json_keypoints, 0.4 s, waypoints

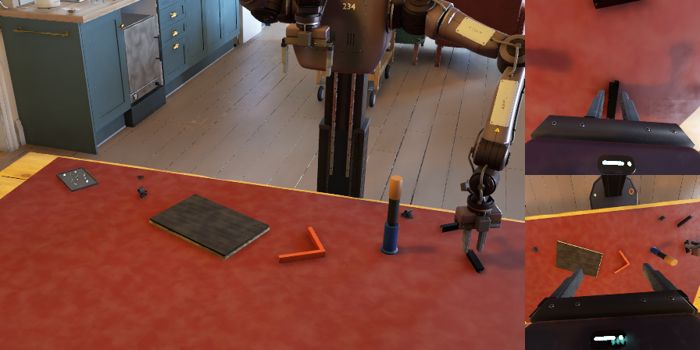R 304 -43 472, 0 0 -100, 0 100 0, 110. L 382 459 37, 0 0 -100, -37 93 0, 29. Base. Camera 1921 342 1007, -85 -27 -46, -30 95 -1
{"right": {"points": [303.8, -43.3, 592.3, 303.9, -107.9, 472.0, 303.6, 22.1, 472.5]}, "left": {"points": [382.6, 458.4, 156.6, 373.4, 481.5, 36.6, 391.4, 435.7, 36.6]}, "base": [0.0, 0.0, 0.000]}

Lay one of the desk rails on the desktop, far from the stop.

{"right": {"points": [304.0, -43.4, 592.2, 304.1, -107.9, 471.9, 303.7, 22.1, 472.4]}, "left": {"points": [381.1, 459.7, 134.0, 372.1, 482.8, 14.1, 390.1, 437.0, 14.0]}, "base": [0.0, -0.1, 0.000]}
